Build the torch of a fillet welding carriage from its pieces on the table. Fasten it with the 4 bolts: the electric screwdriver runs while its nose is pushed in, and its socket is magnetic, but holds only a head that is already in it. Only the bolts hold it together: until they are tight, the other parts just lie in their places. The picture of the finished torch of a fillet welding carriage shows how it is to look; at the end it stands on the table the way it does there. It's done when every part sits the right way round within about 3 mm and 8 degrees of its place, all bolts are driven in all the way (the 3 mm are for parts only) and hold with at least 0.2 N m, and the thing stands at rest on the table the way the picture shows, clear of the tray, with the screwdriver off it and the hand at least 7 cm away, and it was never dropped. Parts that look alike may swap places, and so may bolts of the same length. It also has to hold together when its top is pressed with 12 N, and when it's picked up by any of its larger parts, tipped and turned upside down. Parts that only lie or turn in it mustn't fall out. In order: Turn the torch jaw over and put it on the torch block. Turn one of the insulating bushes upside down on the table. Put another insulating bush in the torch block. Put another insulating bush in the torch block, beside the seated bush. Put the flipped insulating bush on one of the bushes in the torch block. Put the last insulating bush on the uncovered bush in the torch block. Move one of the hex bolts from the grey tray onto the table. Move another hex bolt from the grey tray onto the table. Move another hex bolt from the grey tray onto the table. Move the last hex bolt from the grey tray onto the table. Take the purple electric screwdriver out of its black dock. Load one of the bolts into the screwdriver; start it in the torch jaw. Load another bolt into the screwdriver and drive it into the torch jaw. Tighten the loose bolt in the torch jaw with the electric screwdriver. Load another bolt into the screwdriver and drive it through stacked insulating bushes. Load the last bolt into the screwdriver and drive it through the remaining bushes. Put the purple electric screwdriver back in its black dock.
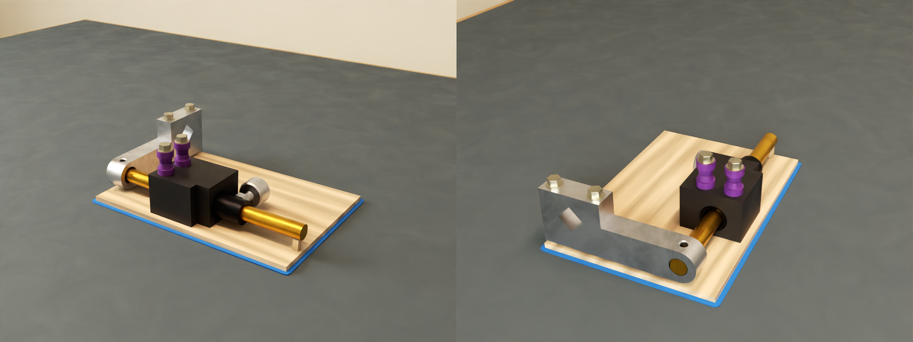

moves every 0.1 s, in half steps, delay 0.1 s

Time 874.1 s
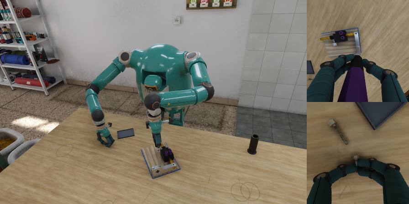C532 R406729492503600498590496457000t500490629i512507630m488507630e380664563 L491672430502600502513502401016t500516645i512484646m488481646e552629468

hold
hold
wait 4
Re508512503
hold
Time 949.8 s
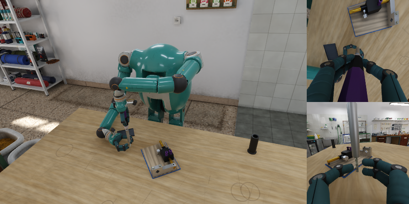C532 R448712472584500446446500416017t500483630i512517631m488516631e417699576 L448670473503600499501499400016t500516645i512485646m488481646e521618474

R478500515 L519486488
R468500522502496504500 L530482483
R464500523505488507500 L539480480
R469500519508478514500 L545484479500498500500
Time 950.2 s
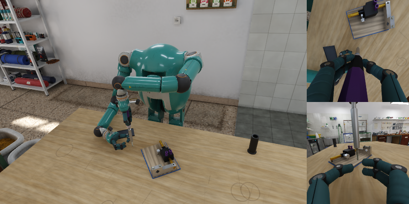C532 R442712476585502448448499415017t500483630i512517631m488516631e414698578 L453667470503600499501499400016t500516645i512485646m488481646e524617473

R475502517509468522500 L554488478502496499500
R473504518510458530500 L567486474502494499500
R471504519510452535500 L578486470503494501500
R472502520509450537500 L581486471501494502500e582492490
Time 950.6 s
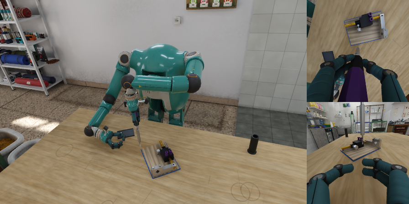C532 R436713481594525477477498403017t500483630i512517631m488516631e401687566 L468664464502600500505500400016t500516645i512485646m488481646e541617469

R472504522505450539500 L581488471500496500500
R470504521501450539500 L580484469502496499500
R471504523496450538500 L580486469502494499500
R473502524493448540500 L583486470502494499500
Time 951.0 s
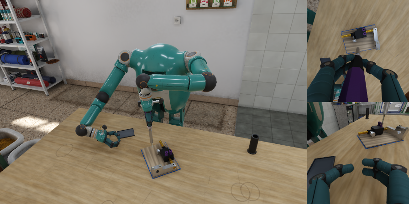C532 R430715487587549508510498401017t500483630i512517631m488516631e396677555 L484662458502600501509501400016t500516645i512485646m488481646e554615468

R475504523490448539500e483456470 L575486473503496501500
R475504523485450537500e475452480 L563490479501496502500e556490509
R476506525481450534500e471456493 L543498484500496500500
R476504525478450531500 L525508492
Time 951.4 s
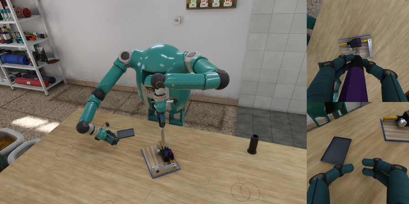C532 R423716492561573531548497412017t500483630i512517631m488516631e392667549 L499660453501600502512502401016t500516645i512485646m488481646e569615470

R475508528477450529500e468470511 L512520497
R472506527475450528500 L504516498
R472504527469450526500 L500508500
R474508530468450522500 L500504500
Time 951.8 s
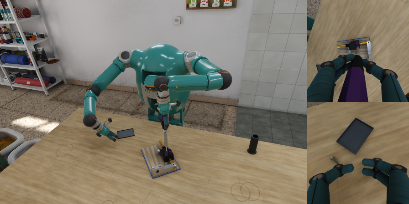C532 R417718498530589533578497438017t500483630i512517631m488516631e385660551 L502663452501600502513502401016t500516645i512485646m488481646e572615471

R474508530466450518500
R474508530467450514500e458484556
R475506528467452509500
R478504526470458506500
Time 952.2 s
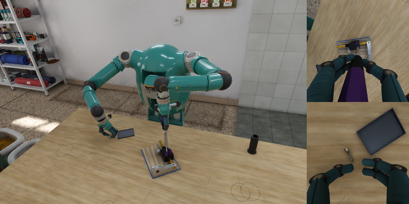C532 R410720505508598516596497473017t500483630i512517631m488516631e377657562 L502664452501600502513502401016t500516645i512485646m488481646e572616471

R484506519476468504500e479500559
R488512513483478501500
R494516507489488500500
R499516503 L500500500
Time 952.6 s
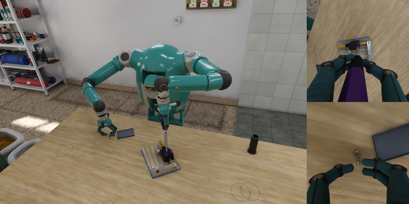C532 R407723508504600500600496496017t500483630i512517631m488516631e372656575 L502664452501600502513502401016t500516645i512485646m488481646e572616471

R499514503
hold
hold
hold
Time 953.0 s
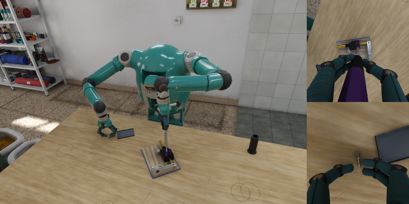C532 R407724508504600499600496496017t500483630i512517631m488516631e372657575 L502664452501600502513502401016t500516645i512485646m488481646e572616471

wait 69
Li500524489
hold
hold
hold
hold
hold
hold
hold
hold
hold
hold
hold
hold
hold
L498500501
L498502501
hold
L500502500
hold
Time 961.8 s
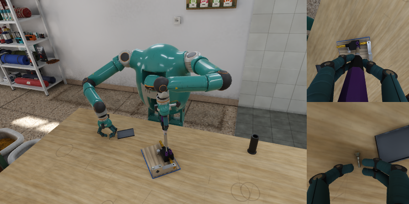C532 R407724508504600499600496496017t500483630i512517631m488516631e372657575 L501664452501600502513502401016t500516645i512485646m488481646e572616470

L501502502
hold
L500502500
hold
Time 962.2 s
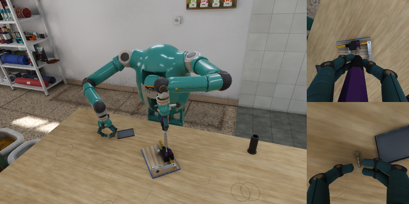C532 R407724508504600499600496496017t500483630i512517631m488516631e372657575 L501665452501600502513502401016t500516645i512485646m488481646e572617471

L500502500
hold
L500502500
hold
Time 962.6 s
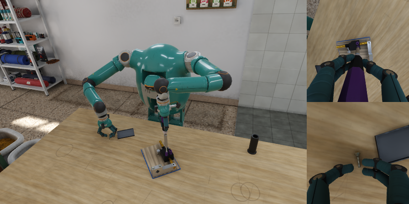C532 R407724508504600499600496496017t500483630i512517631m488516631e372657575 L501666452501600502513502401016t500516645i512485646m488481646e572617471

L500500500
hold
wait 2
Le492546497
hold
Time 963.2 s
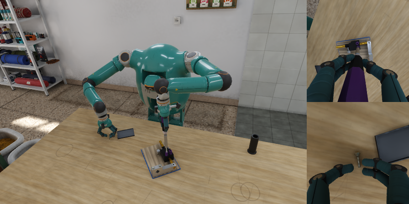C532 R407724508504600499600496496017t500483630i512517631m488516631e372657575 L501666452501600502513502401016t500516645i512485646m488481646e572617470

hold
hold
hold
hold
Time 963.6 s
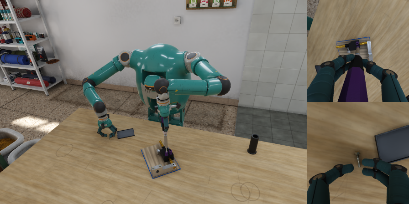C532 R407724508504600499600496496017t500483630i512517631m488516631e372657575 L501666452501600502513502401016t500516645i512485646m488481646e571623470

hold
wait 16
L500502500
L498506501
L498508501
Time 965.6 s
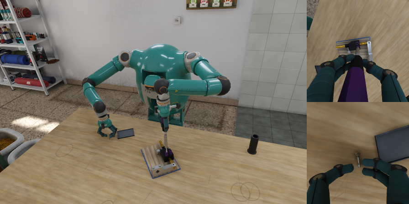C532 R407724508504600499600496496017t500483630i512517631m488516631e372657575 L501667452501600502513502401016t500516645i512485646m488481646e571623470

L500508500
L500508500
L498506501
L498506501
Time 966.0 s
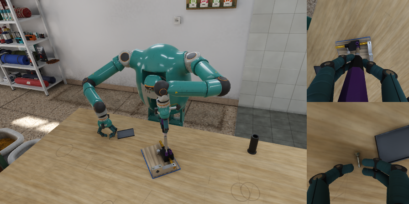C532 R407724508504600499600496496017t500483630i512517631m488516631e372657575 L501669452501600502512502401016t500516645i512485646m488481646e571624470

L500508500
L500508500
L500506500
L498506501
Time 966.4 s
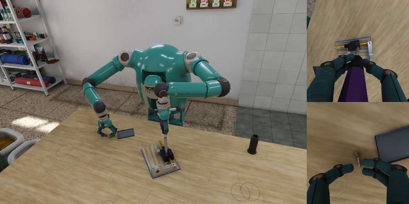C532 R407724508504600499600496496017t500483630i512517631m488516631e372657575 L501671452501600502513502401016t500516645i512485646m488481646e571625470

L498508501
L500510500
L499510498
hold
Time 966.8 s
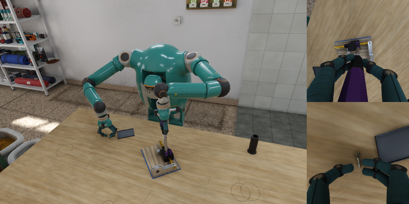C532 R407724508504600499600496496017t500483630i512517631m488516631e372657575 L501671452501600502513502401016t500516645i512485646m488481646e571626470

L502508499
L501508502
L499510503
L501512502
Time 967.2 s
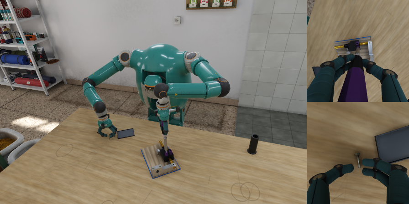C532 R407724508504600499600496496017t500483630i512517631m488516631e372657575 L501672452501600502513502401016t500516645i512485646m488481646e571626470

L502514499
R500500500 L500498500
hold
L500504500
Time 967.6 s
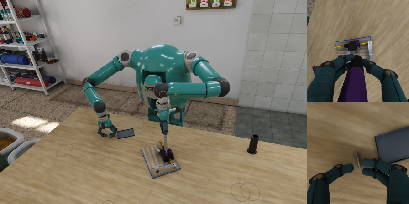C532 R407725509504600500600496496017t500483630i512517631m488516631e372657575 L501671452501600502513502401016t500516645i512485646m488481646e571626470

hold
hold
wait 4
L500502500
L500496500
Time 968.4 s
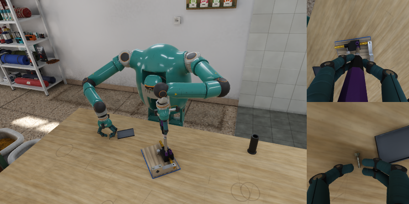C532 R407724509504600499600496496017t500483630i512517631m488516631e372657575 L501671452501600502513502401016t500516645i512485646m488481646e571626470

L500492500
L502490499
L502490499
hold
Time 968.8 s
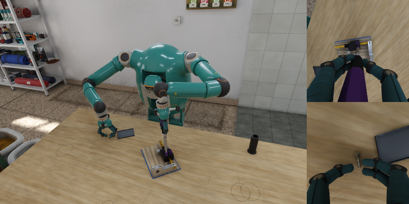C532 R407724508504600499600496496017t500483630i512517631m488516631e372657575 L501670452501600502513502401016t500516645i512485646m488481646e571625470

R500502500
hold
hold
hold
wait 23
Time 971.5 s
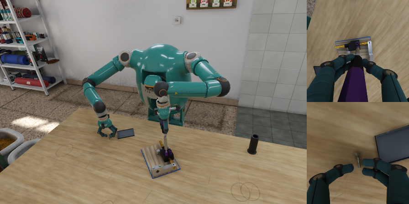C532 R407725508504600499600496496017t500483630i512517631m488516631e372657575 L501670452501600502513502401016t500516645i512485646m488481646e571625470

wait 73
L500502500
L500504500
L500506500
L500506500
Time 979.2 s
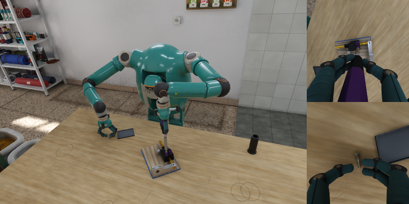C532 R407725508504600499600496496017t500483630i512517631m488516631e372657575 L501671452501600502513502401016t500516645i512485646m488481646e571625470

L500506500
L500506500
L499504498
L500502500
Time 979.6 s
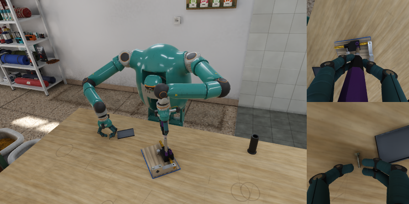C532 R407725508504600499600496496017t500483630i512517631m488516631e372657575 L501672452501600502512502401016t500516645i512485646m488481646e571626470

L501500502
L502500504
L499500503
L498500501
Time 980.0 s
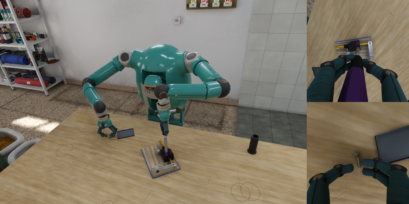C532 R407724508504600499600496496017t500483630i512517631m488516631e372657575 L501673452501600502513502401016t500516645i512485646m488481646e572626470

L498502501
L500504500
L502506499
L500506500
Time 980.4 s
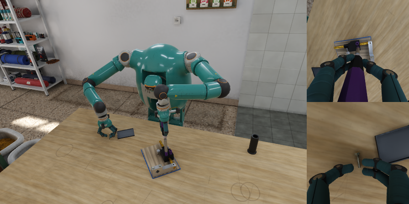C532 R407724508504600499600496496017t500483630i512517631m488516631e372657575 L501673452501600502512502401016t500516645i512485646m488481646e571627470

L500506500
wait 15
L500506500
L500512500
L500514500
